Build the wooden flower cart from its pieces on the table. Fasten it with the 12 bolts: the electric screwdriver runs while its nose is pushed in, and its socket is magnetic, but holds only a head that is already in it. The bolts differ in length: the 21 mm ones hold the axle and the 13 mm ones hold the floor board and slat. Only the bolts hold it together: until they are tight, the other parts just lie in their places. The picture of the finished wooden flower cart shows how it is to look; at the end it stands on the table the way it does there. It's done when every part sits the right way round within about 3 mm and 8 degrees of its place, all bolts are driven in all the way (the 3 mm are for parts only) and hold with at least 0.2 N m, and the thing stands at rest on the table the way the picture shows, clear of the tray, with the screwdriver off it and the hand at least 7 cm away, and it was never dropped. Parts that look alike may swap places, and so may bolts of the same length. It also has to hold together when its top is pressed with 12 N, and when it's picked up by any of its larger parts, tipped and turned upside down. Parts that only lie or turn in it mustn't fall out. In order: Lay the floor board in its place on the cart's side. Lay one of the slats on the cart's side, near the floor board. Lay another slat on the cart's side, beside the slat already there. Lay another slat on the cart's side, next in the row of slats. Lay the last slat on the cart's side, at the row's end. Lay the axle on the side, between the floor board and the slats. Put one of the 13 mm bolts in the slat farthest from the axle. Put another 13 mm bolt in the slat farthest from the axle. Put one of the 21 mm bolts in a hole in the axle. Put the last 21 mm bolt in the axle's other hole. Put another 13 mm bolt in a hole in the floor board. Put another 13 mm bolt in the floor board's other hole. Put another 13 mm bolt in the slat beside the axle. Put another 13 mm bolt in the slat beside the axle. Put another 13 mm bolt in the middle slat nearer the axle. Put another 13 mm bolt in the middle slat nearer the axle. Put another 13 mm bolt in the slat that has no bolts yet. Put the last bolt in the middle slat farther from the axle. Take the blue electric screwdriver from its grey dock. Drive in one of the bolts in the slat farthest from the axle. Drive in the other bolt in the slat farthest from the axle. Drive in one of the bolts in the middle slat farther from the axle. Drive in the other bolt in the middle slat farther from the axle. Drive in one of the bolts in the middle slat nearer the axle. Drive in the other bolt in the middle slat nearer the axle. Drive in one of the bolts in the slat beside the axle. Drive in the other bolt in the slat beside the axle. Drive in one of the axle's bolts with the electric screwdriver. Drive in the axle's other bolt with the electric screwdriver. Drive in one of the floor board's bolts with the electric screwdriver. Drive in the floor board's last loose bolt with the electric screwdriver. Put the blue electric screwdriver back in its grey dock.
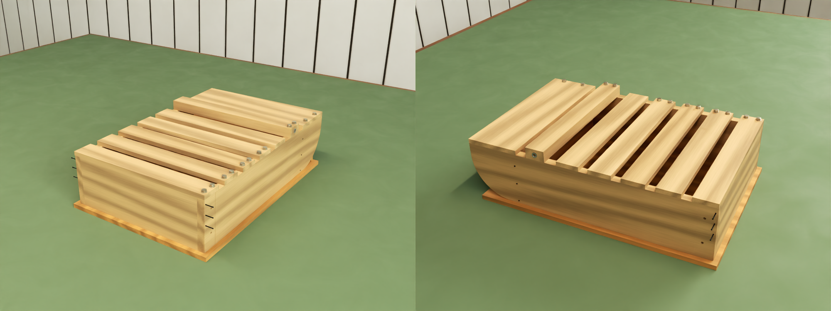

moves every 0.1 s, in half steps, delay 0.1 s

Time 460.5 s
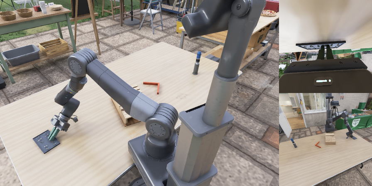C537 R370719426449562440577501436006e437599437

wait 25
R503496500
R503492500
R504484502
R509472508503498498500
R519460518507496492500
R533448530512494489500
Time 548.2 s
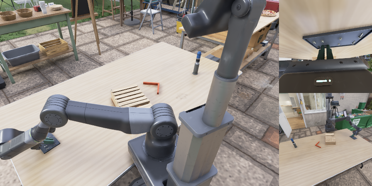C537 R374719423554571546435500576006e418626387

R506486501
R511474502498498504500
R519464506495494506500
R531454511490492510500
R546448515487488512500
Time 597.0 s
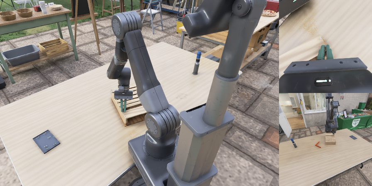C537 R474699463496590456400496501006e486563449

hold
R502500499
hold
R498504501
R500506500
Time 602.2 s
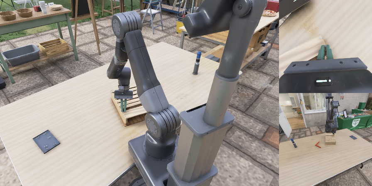C537 R474699464497590456400497501006e486563449

hold
R503500498
hold
R504500499
hold
R503500500
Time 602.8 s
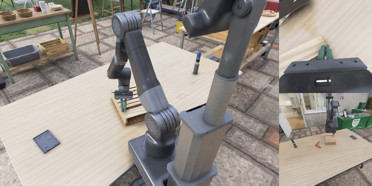C537 R475699464497590456400497501006e486563449

R501502502
R498500501
R497500500
hold
R500502497
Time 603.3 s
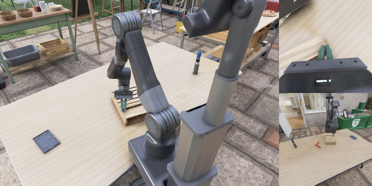C537 R474699464497590456400497501006e486563449

R502504499
R503506498
R503508498
R500500497
hold
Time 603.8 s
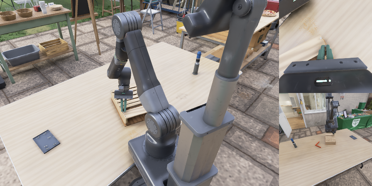C537 R474699464496589455400496501006e486563450

hold
hold
hold
hold
hold
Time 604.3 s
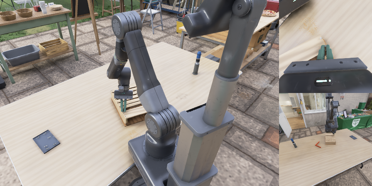C537 R474699464497590456400497501006e486563449

hold
hold
hold
hold
hold
R502498499
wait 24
R502498499
R502494499
hold
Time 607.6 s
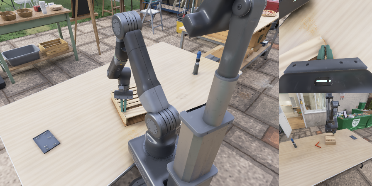C537 R474699464497590456400497501006e486563449

R499496498
R499500498
R499502498
R500504497
R501502494
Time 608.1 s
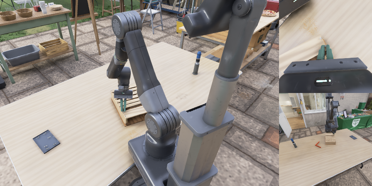C537 R474698464497590456400497501006e486563449

hold
R503500498
hold
R503498500
R501498502
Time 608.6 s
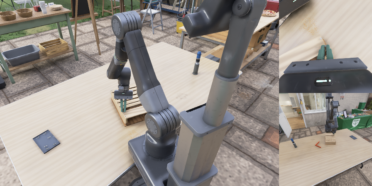C537 R474699463497590456400497501006e486563449

R501500502
hold
R498500501
R497500500
hold
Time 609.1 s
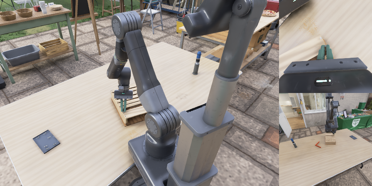C537 R474699464497589455400497501006e486563449

R498500497
hold
R498502494
R501502494
R504502495
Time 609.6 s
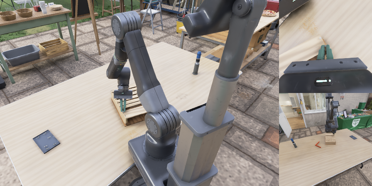C537 R474699464497590456400497501006e485563449

R503502498
R504504499
R504506499
R502500499500500500500
hold
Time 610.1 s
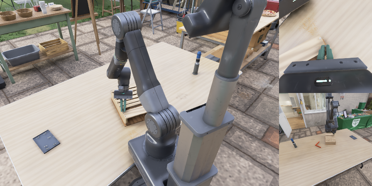C537 R474699464496589455400496501006e486563449

hold
hold
hold
hold
hold
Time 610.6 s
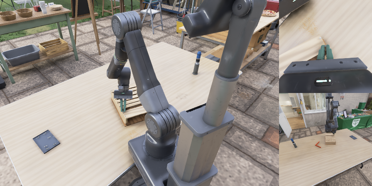C537 R474699464496589455400496501006e486563449

hold
hold
hold
hold
hold
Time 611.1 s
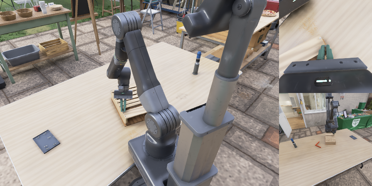C537 R474699464496589455400496501006e486563449

hold
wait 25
R503498498
R503496498
hold
hold
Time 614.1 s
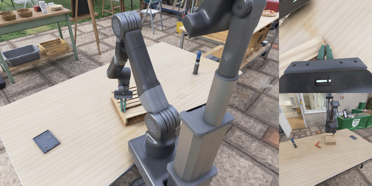C537 R474698464496589455400497501006e486563449

R502500499
R502502499
R502504499
R502502499
R503500500
R501500502
